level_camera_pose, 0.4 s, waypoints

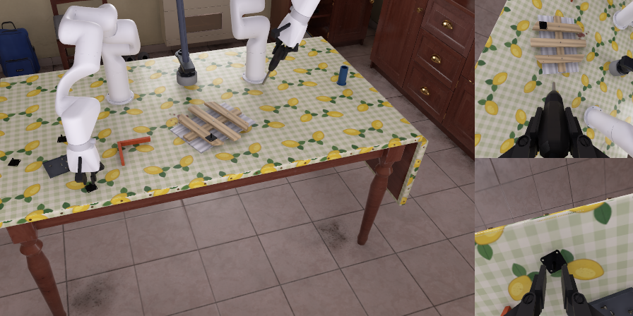R -502 1148 1217, 0 100 0, -100 0 -8, 22. L 195 882 1688, -39 92 -4, -60 -22 77, 31. Camera 1961, 2 65 76, 100 -3 0
R375787554500600500400500492022 L549721672461592496440478577031

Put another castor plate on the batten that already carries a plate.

R374791554499600500400499491022 L549720672461592496440478577000
